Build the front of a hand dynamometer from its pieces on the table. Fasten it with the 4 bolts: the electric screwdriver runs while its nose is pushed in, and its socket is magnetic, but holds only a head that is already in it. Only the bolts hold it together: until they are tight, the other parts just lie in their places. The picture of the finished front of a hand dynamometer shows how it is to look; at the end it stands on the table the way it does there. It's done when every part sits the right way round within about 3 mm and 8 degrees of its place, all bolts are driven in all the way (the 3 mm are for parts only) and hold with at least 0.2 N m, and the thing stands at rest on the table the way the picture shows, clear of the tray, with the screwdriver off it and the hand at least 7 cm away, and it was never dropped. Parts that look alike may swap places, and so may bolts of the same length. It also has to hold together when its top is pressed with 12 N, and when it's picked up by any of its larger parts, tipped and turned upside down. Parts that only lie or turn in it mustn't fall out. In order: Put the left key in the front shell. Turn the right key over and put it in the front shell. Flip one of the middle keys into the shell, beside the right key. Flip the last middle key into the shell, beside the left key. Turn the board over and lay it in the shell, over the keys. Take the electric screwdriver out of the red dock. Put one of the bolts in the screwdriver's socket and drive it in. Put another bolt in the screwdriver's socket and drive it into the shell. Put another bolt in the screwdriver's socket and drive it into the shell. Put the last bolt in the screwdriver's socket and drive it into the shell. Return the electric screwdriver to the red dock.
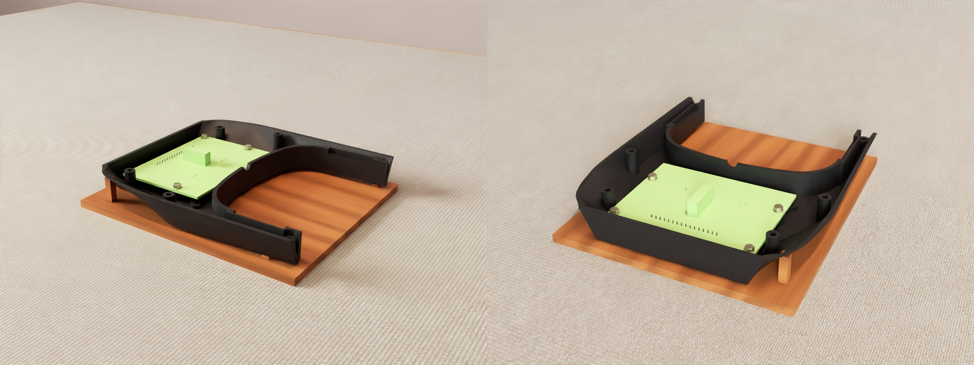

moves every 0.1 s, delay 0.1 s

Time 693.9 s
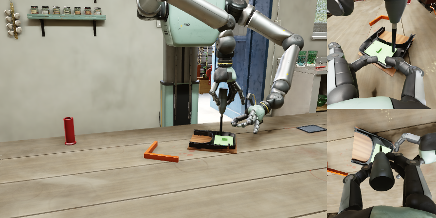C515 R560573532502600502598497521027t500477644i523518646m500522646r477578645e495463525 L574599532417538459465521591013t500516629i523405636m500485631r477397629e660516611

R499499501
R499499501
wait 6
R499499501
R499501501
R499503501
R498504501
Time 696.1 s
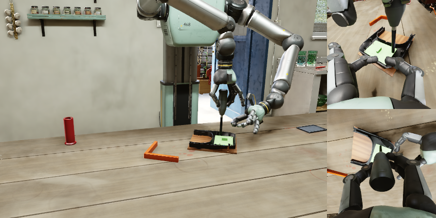C515 R560574532502600502598497520027t500477644i523518646m500522646r477578645e495464525 L574599532417538459465521591013t500516629i523405636m500485631r477397629e660516611

hold
R498503501
R498503501500501500500
hold
R498503501
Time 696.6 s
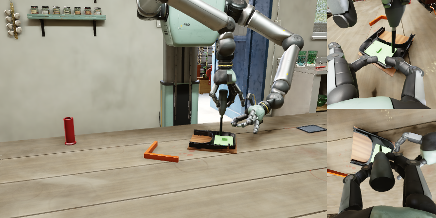C515 R560574532502600502598497519027t500477644i523518646m500522646r477578645e495464525 L574599532417538459465521591013t500516629i523405636m500485631r477397629e660516611

hold
hold
R498503501
hold
hold
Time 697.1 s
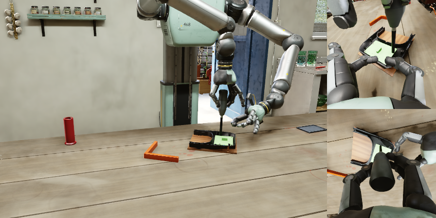C515 R560575532502600502598497519027t500477644i523518646m500522646r477578645e495464525 L574599532417538459465521591013t500516629i523405636m500485631r477397629e660516611

R498503502
hold
R498503501500501500500
R498504501
hold
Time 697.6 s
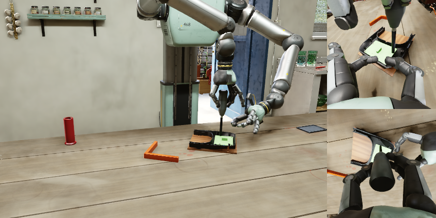C515 R560575532502600502598497519027t500477644i523518646m500522646r477578645e495464525 L574599532417538459465521591013t500516629i523405636m500485631r477397629e660516611

R498503501
hold
hold
hold
R498504501
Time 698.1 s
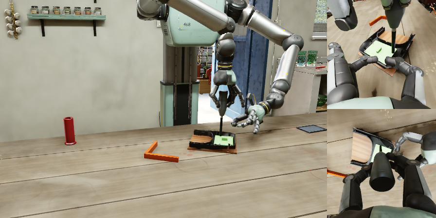C515 R560575532502600502598497518027t500477644i523518646m500522646r477578645e495465525 L574599532417538459465521591013t500516629i523405636m500485631r477397629e660516611

hold
hold
R498503501500501500500i500477490
R499498500500500500500
hold
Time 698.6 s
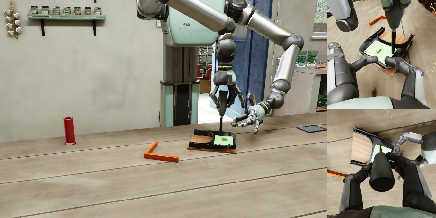C515 R560575532502600502598497519027t500477644i523518646m500521646r477578645e496465525 L574599532417538459465521591013t500516629i523405636m500485631r477397629e660516611

hold
hold
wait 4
L498500500
R498500501 L496504499
L493508498
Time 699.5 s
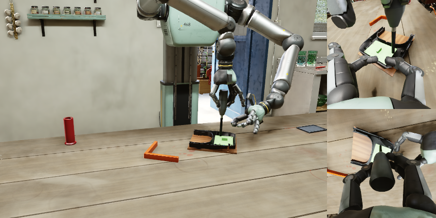C515 R561574532502600502598497519027t500477644i523518646m500521646r477578645e495464525 L574599532417538459465521591013t500516629i523405636m500485631r477397629e660516611

R498499501 L491511497
L491511496
L493509497
L496506500
L499505501
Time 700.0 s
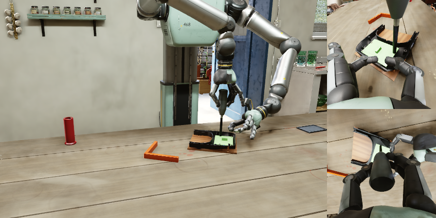C515 R560574532502600502598497519027t500477644i523518646m500521646r477578645e495464525 L571605530417538460465521591013t500516629i523405636m500485631r477397629e656520608

L499504501
L499502500
L499501500
hold
hold
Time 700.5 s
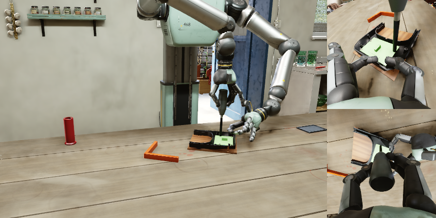C515 R560574532502600502598497519027t500477644i523518646m500521646r477578645e495464525 L571607530417538460465521591013t500516629i523405636m500485631r477397629e655522608

hold
Lt500501500
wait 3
R499499501
R499497501
R499495500
R500493500
R500491501
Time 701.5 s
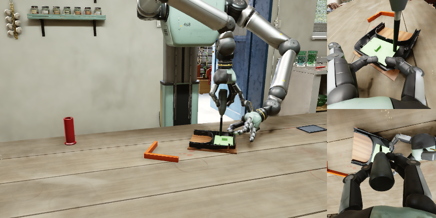C515 R560573532502600502598497519027t500477644i523518646m500521646r477578645e495464525 L571607530417538460465520591014t500517629i523405636m500485631r477397629e655522608

R498491502
R498491501
R499491500 L499497501t500501501
R499491500 L499494501
R499492501 L499491501
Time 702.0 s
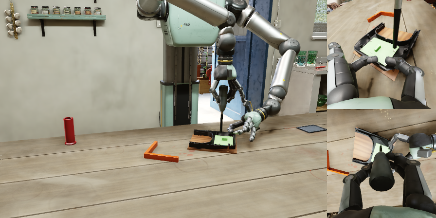C515 R560569532502600502598497519027t500477644i523518646m500521646r477578645e494462525 L571606530417538460465520591014t500517629i523405636m500485631r477397629e655521608

R499494501 L499490501t500499500
Lt500499500
hold
hold
hold
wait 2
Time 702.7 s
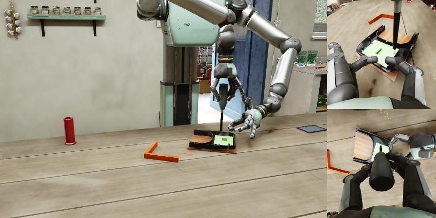C515 R560568532502600502598497519027t500477644i523518646m500521646r477578645e494460525 L571603530417538459465521591014t500516629i523405636m500485631r477397629e657520609

hold
hold
L499499501
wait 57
Rm500476491
hold
hold
hold
Rm500476490
hold
hold
hold
hold
hold
hold
hold
hold
hold
hold
hold
hold
hold
hold
hold
hold
hold
hold
hold
R498495501 L499496501
R498489501e501490500 L499490501e499490497
R499481501e502482500 L499482501e498482497
R499475501e502477500 L499476500e497477497
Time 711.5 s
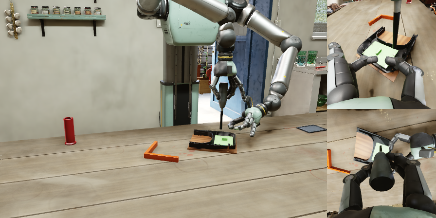C515 R560565532502600502598497519027t500477644i523518646m500522646r477578645e494459526 L571600530417538460465520591013t500516629i523405636m500485631r477397629e657518609

R499471502e501473500 L499472501e498473498
R499468501e501469500 L499468501e498469498
R499467501e501469499 L499468501e496468499
R499467500e501469499 L499468501e495468500
R498469501e501471498 L499469500e493469500
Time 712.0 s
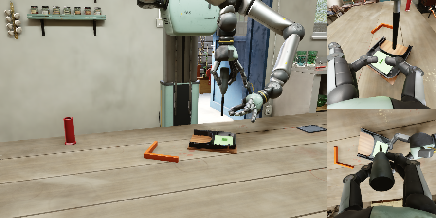C515 R561549532502600502598497519027t500477644i523518646m500522646r477578645e494443526 L571585530417538460465520591013t500516629i523405636m500485631r477397629e658503608

R498473501t500528487e501475497 L499474501e491473501
R499479501e502481497 L499481501e490479501
R499487500 L499488501e490486501
hold
hold
